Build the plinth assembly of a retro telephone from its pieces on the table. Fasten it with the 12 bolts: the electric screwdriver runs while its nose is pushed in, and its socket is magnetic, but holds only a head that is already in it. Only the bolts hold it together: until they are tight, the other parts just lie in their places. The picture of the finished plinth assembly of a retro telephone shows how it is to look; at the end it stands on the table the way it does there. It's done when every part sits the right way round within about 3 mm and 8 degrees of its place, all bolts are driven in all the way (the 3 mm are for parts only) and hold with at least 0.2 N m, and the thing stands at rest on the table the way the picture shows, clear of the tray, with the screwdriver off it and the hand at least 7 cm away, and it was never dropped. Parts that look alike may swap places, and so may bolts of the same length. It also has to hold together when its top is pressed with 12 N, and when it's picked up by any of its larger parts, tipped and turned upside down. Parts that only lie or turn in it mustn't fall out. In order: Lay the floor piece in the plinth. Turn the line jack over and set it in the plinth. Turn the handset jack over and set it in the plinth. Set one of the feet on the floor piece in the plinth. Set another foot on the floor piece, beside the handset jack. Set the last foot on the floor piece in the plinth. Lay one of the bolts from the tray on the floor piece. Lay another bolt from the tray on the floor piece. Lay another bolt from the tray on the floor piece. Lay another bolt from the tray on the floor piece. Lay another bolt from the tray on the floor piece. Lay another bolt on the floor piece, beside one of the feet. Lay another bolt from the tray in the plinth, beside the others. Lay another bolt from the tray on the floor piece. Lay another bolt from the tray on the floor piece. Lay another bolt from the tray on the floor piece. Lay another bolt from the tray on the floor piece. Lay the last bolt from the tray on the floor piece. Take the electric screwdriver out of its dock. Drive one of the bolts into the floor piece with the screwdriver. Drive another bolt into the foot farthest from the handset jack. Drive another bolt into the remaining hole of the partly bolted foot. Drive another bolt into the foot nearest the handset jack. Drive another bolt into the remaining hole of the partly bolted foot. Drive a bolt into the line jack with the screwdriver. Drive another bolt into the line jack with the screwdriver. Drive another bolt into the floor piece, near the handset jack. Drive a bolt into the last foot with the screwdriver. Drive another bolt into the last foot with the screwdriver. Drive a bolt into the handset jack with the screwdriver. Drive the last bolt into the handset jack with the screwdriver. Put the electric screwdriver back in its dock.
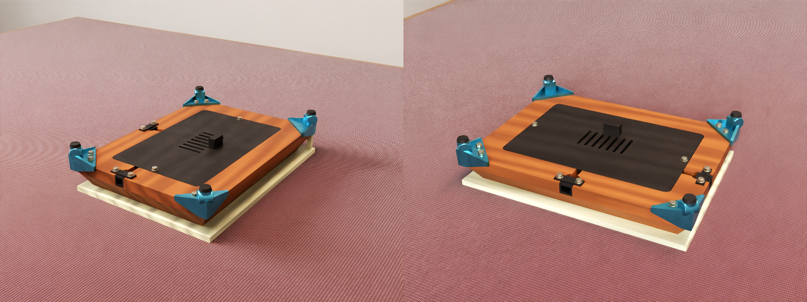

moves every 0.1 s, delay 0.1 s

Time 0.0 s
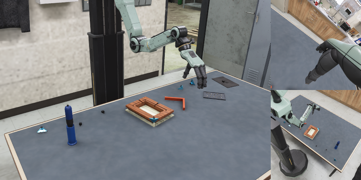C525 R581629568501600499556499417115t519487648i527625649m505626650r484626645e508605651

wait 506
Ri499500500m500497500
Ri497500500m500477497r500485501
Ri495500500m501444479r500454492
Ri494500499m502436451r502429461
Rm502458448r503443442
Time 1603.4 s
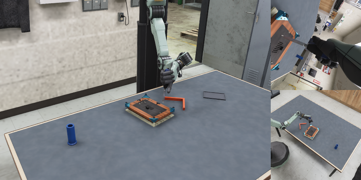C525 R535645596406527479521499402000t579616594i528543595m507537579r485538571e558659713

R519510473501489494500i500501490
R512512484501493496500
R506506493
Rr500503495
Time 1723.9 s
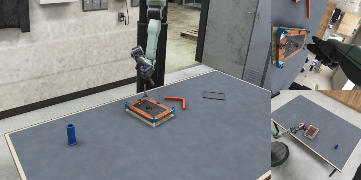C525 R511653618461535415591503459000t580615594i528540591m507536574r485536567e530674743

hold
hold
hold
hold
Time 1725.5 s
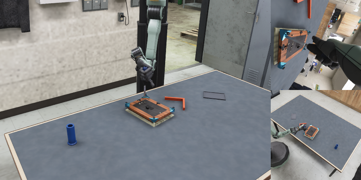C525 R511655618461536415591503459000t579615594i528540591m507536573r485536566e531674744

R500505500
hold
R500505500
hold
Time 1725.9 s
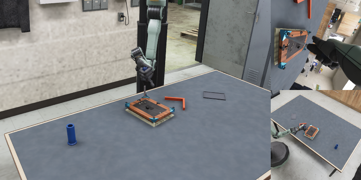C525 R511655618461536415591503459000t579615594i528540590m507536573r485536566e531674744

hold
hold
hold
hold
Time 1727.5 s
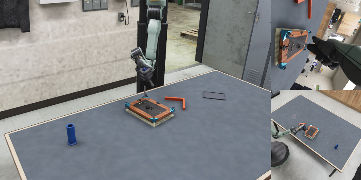C525 R511656618461536415591503459000t580615594i528539590m507536573r485535565e531674744

R501505500
hold
hold
R500504500
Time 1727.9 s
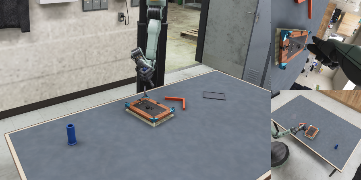C525 R511656618461536415591503459000t580615594i528539590m507536573r485535565e531674744

hold
hold
hold
hold
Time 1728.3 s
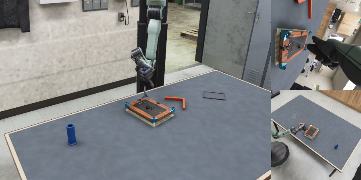C525 R511656618461536415591503459000t580615594i528539590m507536573r485535565e531674744

hold
hold
hold
hold
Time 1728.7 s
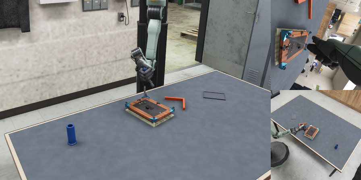C525 R511656618461536415591503459000t580615595i528539590m507536573r485535565e531674744

hold
hold
hold
hold
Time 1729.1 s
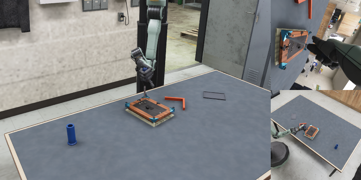C525 R511656618461536415591503459000t580615595i528539590m507536573r485535565e531674744

hold
hold
hold
hold
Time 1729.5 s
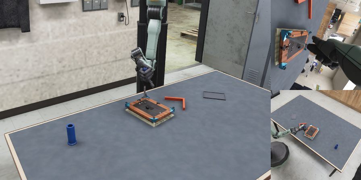C525 R511656618461536415591503459000t580615595i528539590m507536573r485535565e531674744

hold
hold
hold
hold
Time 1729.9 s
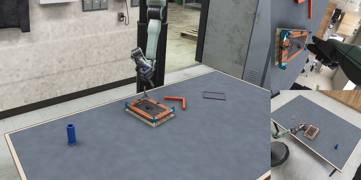C525 R511656618461536415591503459000t580615595i528539590m507536573r485535565e531674744

hold
hold
hold
hold
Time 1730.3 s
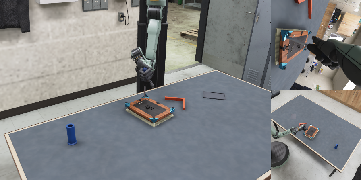C525 R511656618461536415591503459000t580615595i528539590m507536573r485535565e531674744

hold
hold
hold
hold
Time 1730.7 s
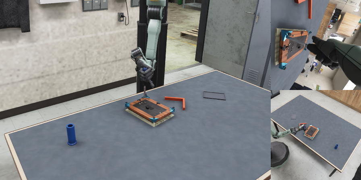C525 R511656618461536415591503459000t580615595i528539590m507536573r485535565e531674744

hold
hold
hold
hold
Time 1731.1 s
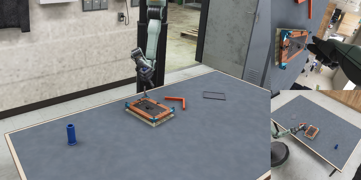C525 R511656618461536415591503459000t580615595i528539590m507536573r485535565e531674744

hold
hold
hold
hold
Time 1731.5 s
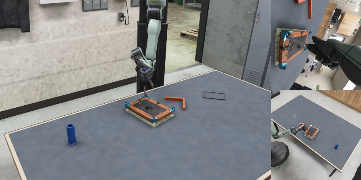C525 R511656618461536415591503459000t580615595i528539590m507536573r485535565e531674744

hold
hold
R500502500
R500500500
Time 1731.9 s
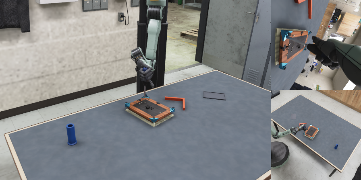C525 R511656618461536415591503459000t580615595i528539590m507536573r485535565e531674744

R501499501
R500499501
R497500498502500497500
R494501495504500494500
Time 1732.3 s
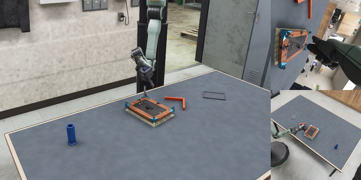C525 R511656618461536415591503459000t580615595i528539590m507536573r485535565e531674744

R490503493506500492500
R488504492507500490500
R488505492507500489500
R488506492507500489500
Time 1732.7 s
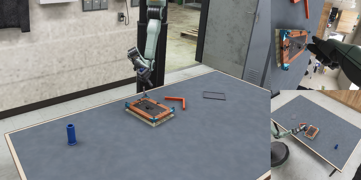C525 R508658615466547418591496459000t580615594i528539590m507536573r485535565e527672738

R488506492508500489500
R489507492508500490500
R490506493507500491500
R492505495506501492500
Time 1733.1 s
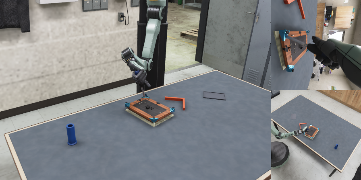C525 R503661612474560424590486459000t580615594i528539590m507536573r485535565e521669732

R494498497503501495500
R497492498
R498490500501504501500
R497491500501509502500
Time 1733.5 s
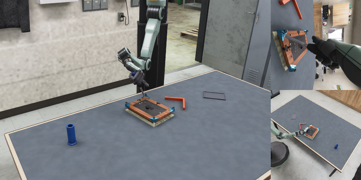C525 R501661610479565427588481457000t580615594i528539590m507536573r485535565e518666728

R496493500501513502500
R495493500501516503500
R496494501501517504500
R496495502501517504500
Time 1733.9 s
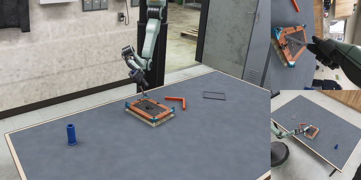C525 R498658610464565433580485442000t580615594i528539590m507536573r485535565e522667729

R497495502501517503500
R498495502501517503500
R499497502501517504500
R500497502501517504500
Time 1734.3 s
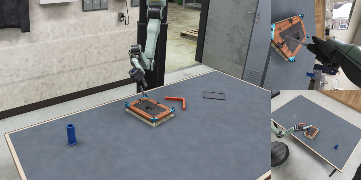C525 R496657611445564446563489423000t580615594i528539590m507536573r485535565e527668729

R501497502501517503500
R502497502501517503500
R502498502501517504500
R502498502501517504500
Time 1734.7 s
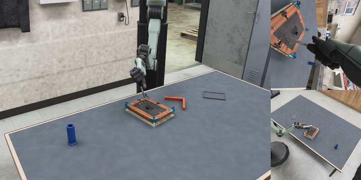C525 R495655612430561463542493409000t580615594i528539590m507536573r485535565e532668727

R503498501501517503500
R505499500501517503500
R505500500501517503500
R505501501501516503500
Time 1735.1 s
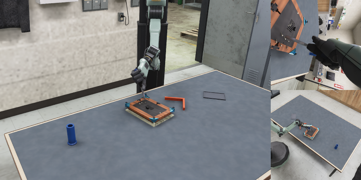C525 R495655613420557483517495402000t580615594i528539590m507536573r485535565e538667723

R505502501501513503500
R504504501501509502500
hold
R501500501500501499500
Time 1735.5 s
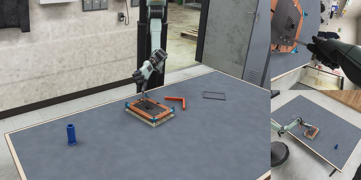C525 R497656614415553500498497400000t580615594i528539590m507536573r485535565e542664719

hold
hold
hold
hold
hold
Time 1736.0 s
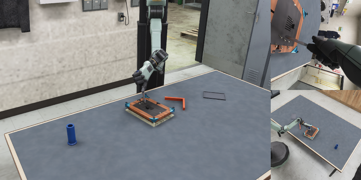C525 R497656615415553501497497400000t580615594i528539590m507536573r485535565e542664719

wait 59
R500502500
R500504500501500498500
R500506501
R500507501
R500505502
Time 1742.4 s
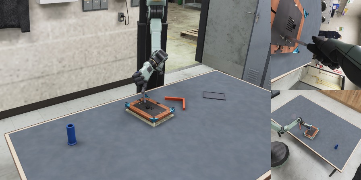C525 R497658615416554502497498400000t580615594i528539590m507536573r485535565e542664719

R500501502
R500499503
R499499503
R499499503
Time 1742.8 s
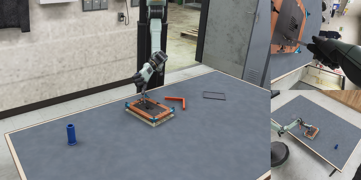C525 R497660615416554502497498400000t580615594i528539590m507536573r485535565e542665720

R499499503
hold
R500499502
R500497502
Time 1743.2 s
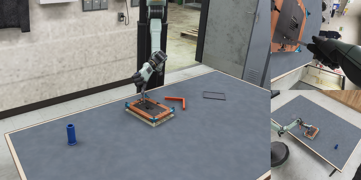C525 R496660616416554501497498400000t580615594i528539590m507536573r485535565e541665721

R499495501
R497495501499501498500
R495495502499501496500
R490500505498500491500
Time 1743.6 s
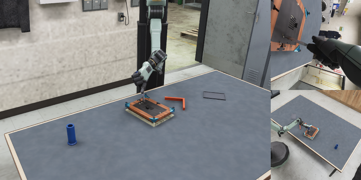C525 R496659617417555502496497400000t580615594i528539590m507536573r485535565e541665721

R484507508496500486500
R481512509494500484500
R481514509494500483500
R483515508494500482500
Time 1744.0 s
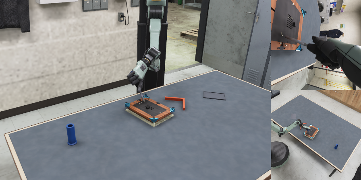C525 R490662620427569498495493400000t580615594i528539590m507536573r485535565e536666723

R484516507494500482500r499504495
R485517507494500483500
R486517507494500483500
R487517507494500483500
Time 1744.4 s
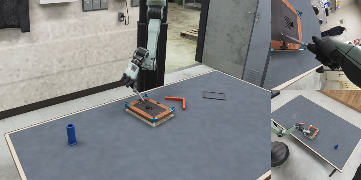C525 R484670622447585491493485401000t580615594i528539590m507536573r485535565e530668728

R489517506495500484500
R492513505496500487500
R495508503497500491500
R498505502498500495500
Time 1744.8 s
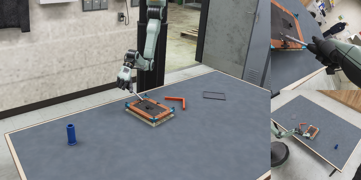C525 R480677625468593485489480403000t580615594i528539590m507536573r485535565e525670733

hold
R500499501
hold
hold
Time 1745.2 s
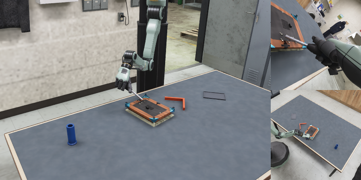C525 R479679625472594483488479403000t580615594i528539590m507536573r485535565e524670734

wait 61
R501500500
R503503499
R505506499
R505505499
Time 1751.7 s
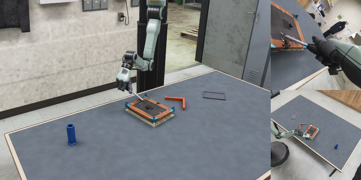C525 R480680625471594483488479403000t580615594i528539590m507536573r485535565e525670734

R505503499
R505501499
R506500499
R508499498
